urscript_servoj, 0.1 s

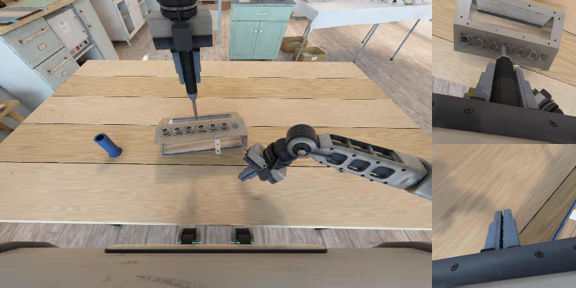R joints 40 53 -69 126 -109 63 92, 298 -88 43, -5 50 -87, 50 76 41, 2. L joints 115 22 -103 88 -67 88 71, 454 64 290, 0 0 -100, 13 -99 0, 28. Torso joints 389. Base. Head 0 55. Camera 112 0 491, 57 0 -82, 0 -100 0
servoj([0.6943, 0.9329, -1.2018, 2.1905, -1.9075, 1.1003, 1.6077]) # right
rq_move(251) # right
servoj([2.0096, 0.3810, -1.7918, 1.5421, -1.1671, 1.5358, 1.2345]) # left
rq_move(190) # left
set_torso([0.389])
set_base([0.000, 0.000, 0.0000])
set_head([0.0001, 0.9606])

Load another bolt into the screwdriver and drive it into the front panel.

servoj([0.6705, 0.9955, -1.2011, 2.1756, -1.8283, 0.9968, 1.2481]) # right
rq_move(255) # right
servoj([2.0112, 0.3807, -1.7907, 1.5418, -1.1662, 1.5376, 1.2348]) # left
rq_move(254) # left
set_base([0.000, 0.000, 0.0002])
